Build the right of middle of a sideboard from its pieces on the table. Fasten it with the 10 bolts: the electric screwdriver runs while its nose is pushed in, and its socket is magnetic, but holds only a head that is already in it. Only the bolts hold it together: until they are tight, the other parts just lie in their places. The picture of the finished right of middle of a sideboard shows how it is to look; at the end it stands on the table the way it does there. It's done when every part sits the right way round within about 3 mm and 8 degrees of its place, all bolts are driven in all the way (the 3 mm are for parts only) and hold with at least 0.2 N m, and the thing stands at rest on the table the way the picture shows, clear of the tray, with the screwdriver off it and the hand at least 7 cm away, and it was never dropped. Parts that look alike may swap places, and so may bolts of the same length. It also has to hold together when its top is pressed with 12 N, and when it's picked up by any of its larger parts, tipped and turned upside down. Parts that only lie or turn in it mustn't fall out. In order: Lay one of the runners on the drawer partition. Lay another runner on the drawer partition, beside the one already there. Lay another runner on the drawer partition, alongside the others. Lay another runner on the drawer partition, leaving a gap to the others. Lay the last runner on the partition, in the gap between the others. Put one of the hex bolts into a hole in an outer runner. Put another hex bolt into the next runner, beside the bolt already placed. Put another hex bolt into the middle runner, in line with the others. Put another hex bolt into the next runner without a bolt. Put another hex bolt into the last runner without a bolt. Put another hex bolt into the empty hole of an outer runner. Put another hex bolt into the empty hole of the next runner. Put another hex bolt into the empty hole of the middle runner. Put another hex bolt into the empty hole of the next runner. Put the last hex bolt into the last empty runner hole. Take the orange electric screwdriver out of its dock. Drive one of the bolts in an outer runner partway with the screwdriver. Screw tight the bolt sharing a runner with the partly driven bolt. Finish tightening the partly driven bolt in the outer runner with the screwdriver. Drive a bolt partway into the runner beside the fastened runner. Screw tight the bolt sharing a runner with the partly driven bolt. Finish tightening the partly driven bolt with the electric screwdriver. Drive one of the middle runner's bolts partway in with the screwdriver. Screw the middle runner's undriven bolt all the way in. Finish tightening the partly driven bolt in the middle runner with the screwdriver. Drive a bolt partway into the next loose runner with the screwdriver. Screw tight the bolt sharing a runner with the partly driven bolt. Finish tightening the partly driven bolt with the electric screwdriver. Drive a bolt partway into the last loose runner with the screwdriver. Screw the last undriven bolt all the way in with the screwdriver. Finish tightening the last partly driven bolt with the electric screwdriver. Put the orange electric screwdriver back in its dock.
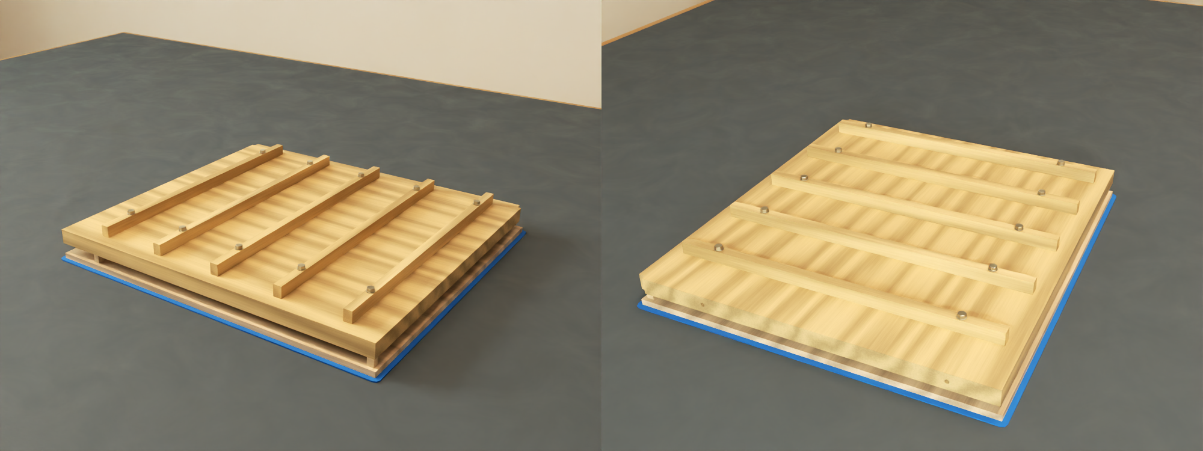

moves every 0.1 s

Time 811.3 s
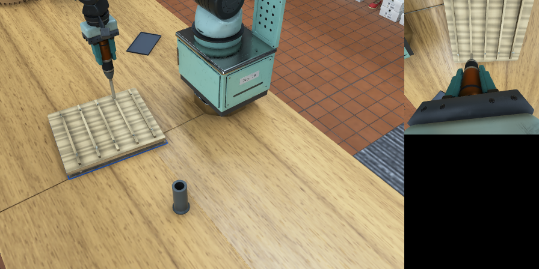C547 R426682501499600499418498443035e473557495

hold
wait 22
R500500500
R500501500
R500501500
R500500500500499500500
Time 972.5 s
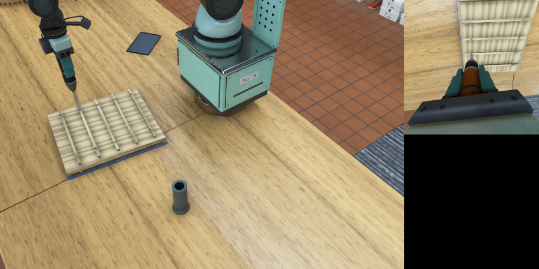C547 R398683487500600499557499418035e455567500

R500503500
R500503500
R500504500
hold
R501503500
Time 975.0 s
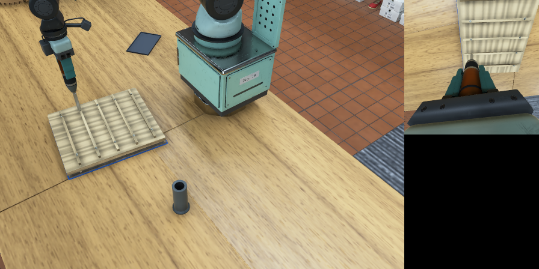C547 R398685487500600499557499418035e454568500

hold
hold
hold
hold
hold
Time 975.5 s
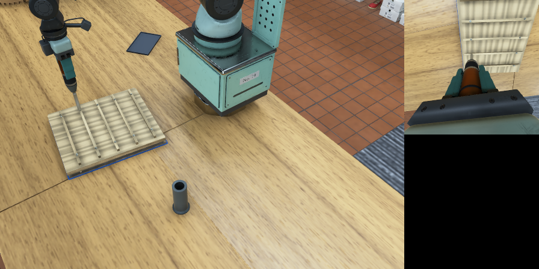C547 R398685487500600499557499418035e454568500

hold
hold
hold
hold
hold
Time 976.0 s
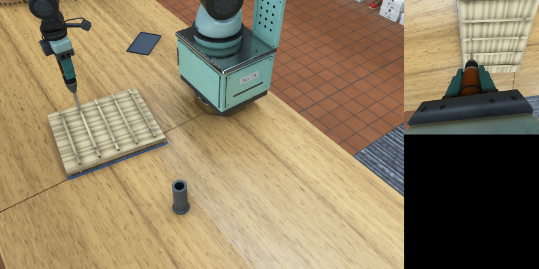C547 R398685487500600499557499418035e454568500

hold
hold
hold
R500504500
hold
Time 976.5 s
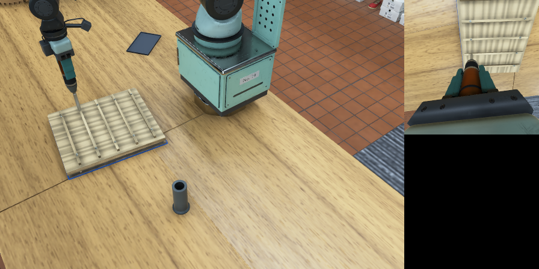C547 R398685487500600499557499418035e454568500

hold
hold
hold
hold
hold
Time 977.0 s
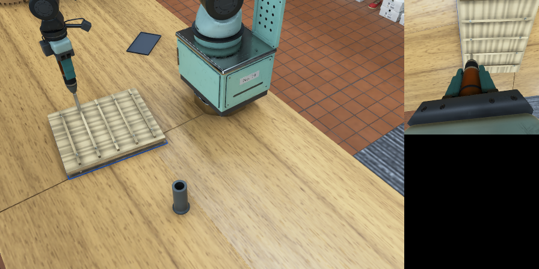C547 R398685487500600499557499418035e454568500

hold
hold
hold
R500503500
hold
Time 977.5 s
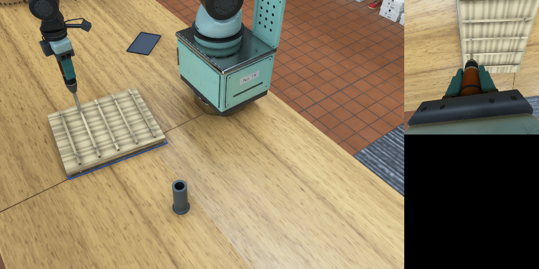C547 R398685487500600499557499418035e454568500

hold
hold
R500503500
hold
hold
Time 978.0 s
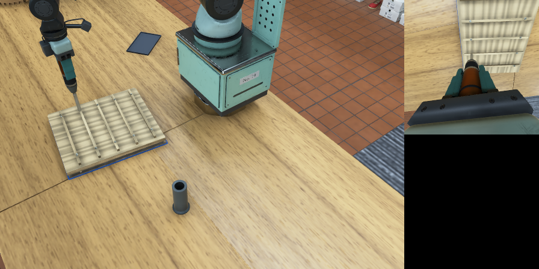C547 R398685487500600499557499418035e454568500

R500503500
hold
hold
R500503500
R500504500
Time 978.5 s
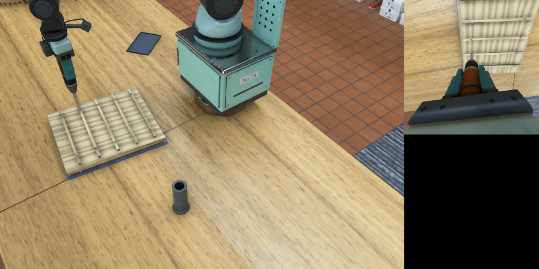C547 R398685487500600499557499418035e454568500

hold
hold
hold
hold
hold
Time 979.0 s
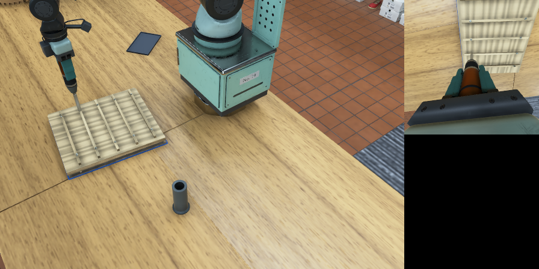C547 R398686487500600499558499418035e454568500

hold
hold
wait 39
R500500500
R500494500
R502487496
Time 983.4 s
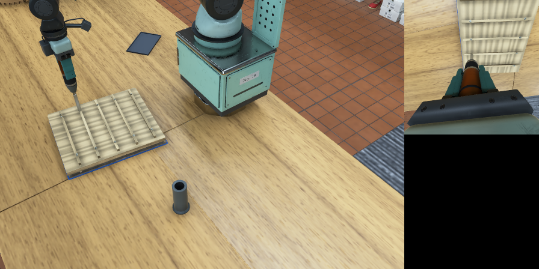C547 R398685487500600499557499418035e454568500

R506481488
R512480477
R518484466
R522490457
R524494453
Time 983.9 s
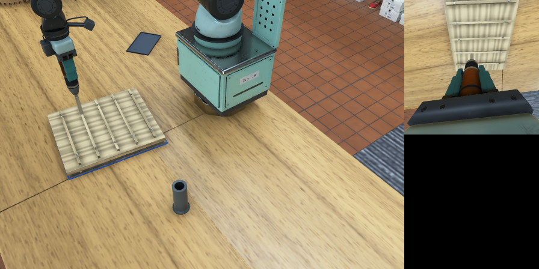C547 R406677473500600499557500418035e463563495

R524498454
R524502455
R522505458
R518507465
R513508474
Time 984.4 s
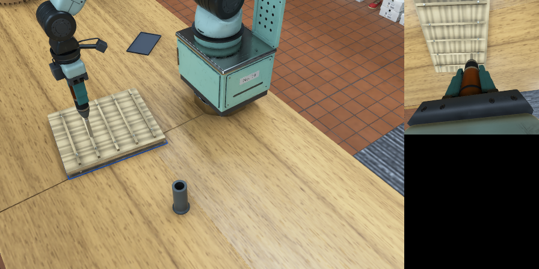C547 R417679450500600500557500418035e467565484

R509509483
R504508493
R501506497
R500502499
R500500500
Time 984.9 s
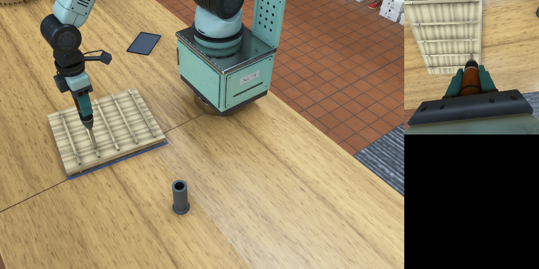C547 R420683445500600499557500418035e467567480

hold
hold
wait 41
R499500500499500500500
hold
hold
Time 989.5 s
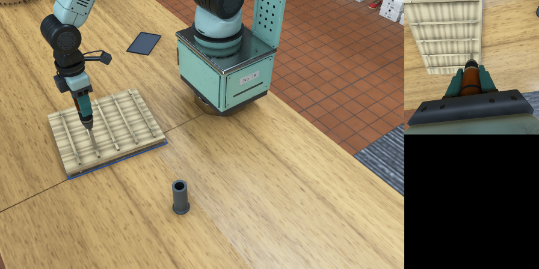C547 R420683445500600498557499418035e466567480

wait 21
R501499500
R502499501500500501500
hold
hold
hold
hold
hold
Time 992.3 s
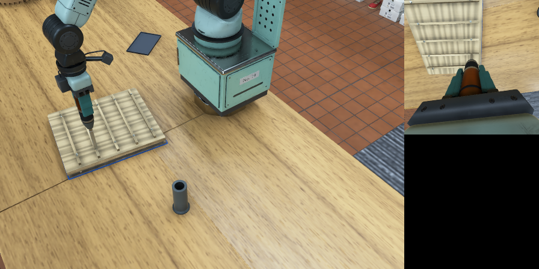C547 R420683446499600498557499418035e467567480

hold
hold
hold
hold
hold
hold
hold
hold
hold
hold
hold
hold
hold
hold
hold
hold
hold
hold
hold
hold
R500499499
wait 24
R500500500
R500501500
R500502500
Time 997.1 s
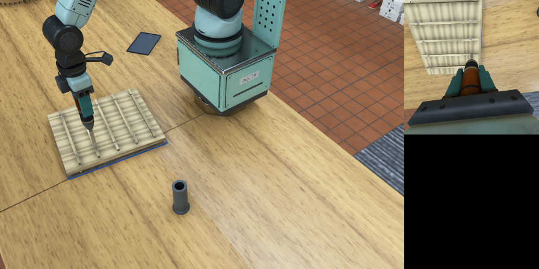C547 R420684445499600498557499418035e467567480

R500502500
R500503500
R500504500
R500504500
R500504500
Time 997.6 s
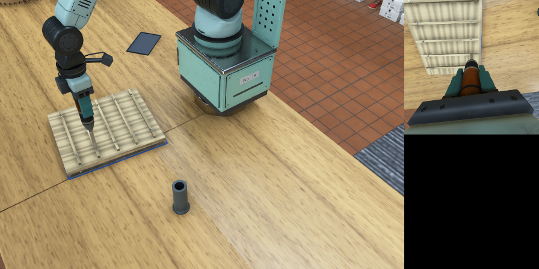C547 R420684445499600499557499418035e466567480

R500505500
hold
hold
hold
hold
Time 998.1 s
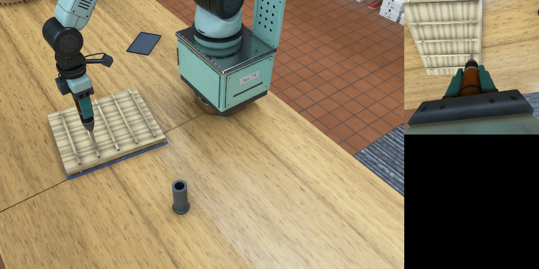C547 R420685445500600499557499418035e466568480

hold
R500503500
hold
hold
R500503500
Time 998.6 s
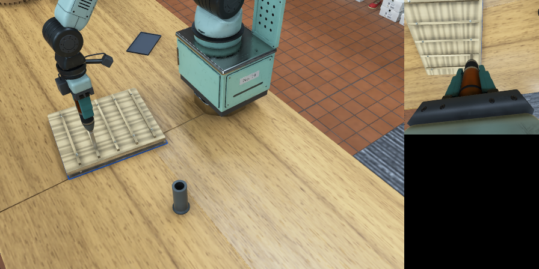C547 R420685445500600499557499418035e466568480

hold
hold
R500503501
hold
R500503500
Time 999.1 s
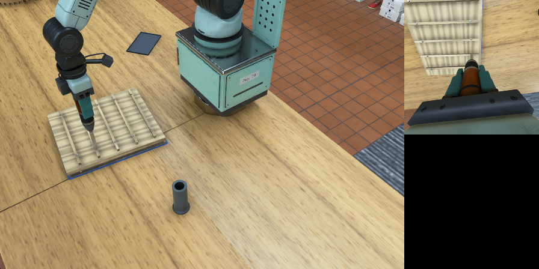C547 R420685446500600498557499418035e466568480

hold
R500503500
hold
hold
hold
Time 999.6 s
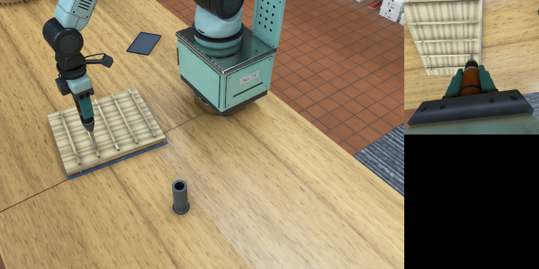C547 R420685445500600499557499418035e466568480

R500503500
hold
hold
hold
hold
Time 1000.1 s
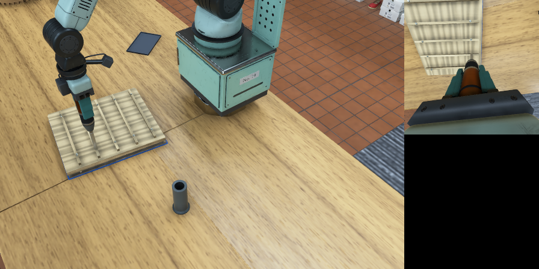C547 R420685445500600499557499418035e466568480

R500503500
hold
R500503500
hold
R500503500
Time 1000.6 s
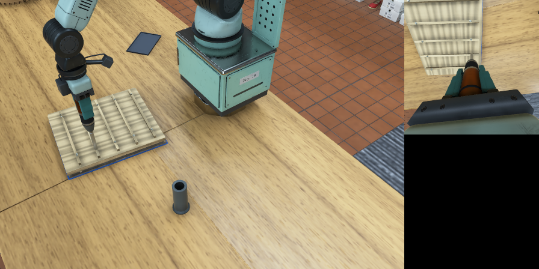C547 R420685445499600499558499418035e466568479

hold
hold
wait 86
R500500500
R500493500
R496486497500500501500
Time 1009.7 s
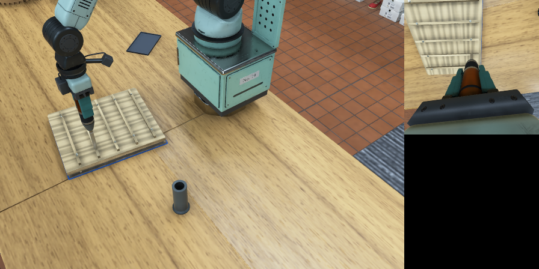C547 R420684445499600499557499418035e466568480

R490480493500500502500
R484482487501500504500
R479491482502500506500
R482501484501500505500
R489507490500500503500
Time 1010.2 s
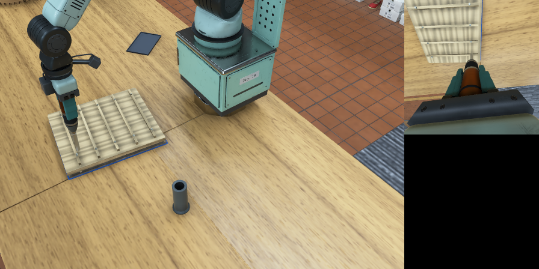C547 R411679438492600501557505418035e467569476

R494508496
R498506499
hold
hold
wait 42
R500499501
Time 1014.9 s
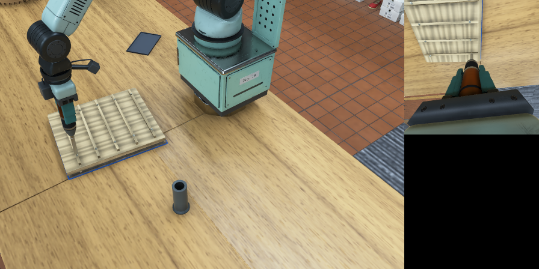C547 R410682438491600500557505418035e466571475

R499500501500500499500
hold
hold
hold
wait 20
R500501500
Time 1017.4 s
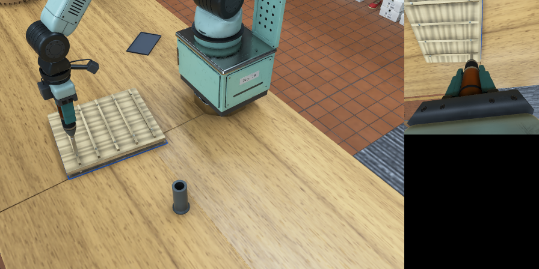C547 R410682438492600500557505418035e465571475

R500502500
hold
R500499500500505500500
R500499500499519500500
R499499500497530500500
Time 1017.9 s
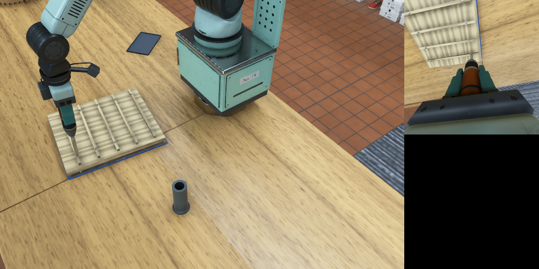C547 R410683438493600501541504409035e465572474

R497499500497534499500
R496499500498534498500
R496498500498535498500
R496498500498535499500
R496499500498534499500
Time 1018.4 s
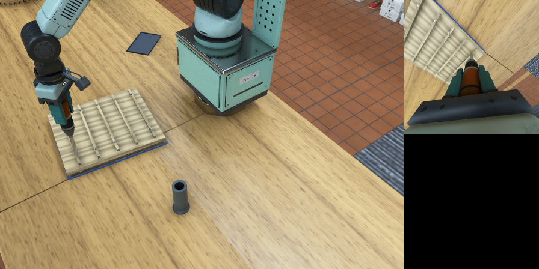C547 R408683438496600500477500403035e467574469

R497499500498533498500
R496499501499534498500
R496499500499535499500
R497499500500534499500
R499499500500529500500
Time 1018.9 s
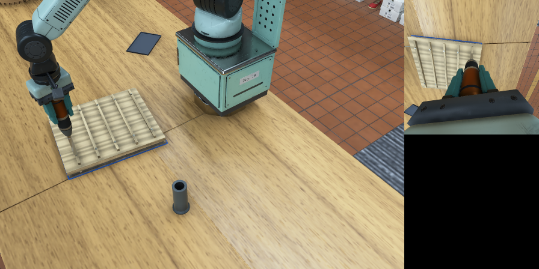C547 R407683438499600500423500436035e468577465

R500500500500516500500
hold
hold
hold
hold
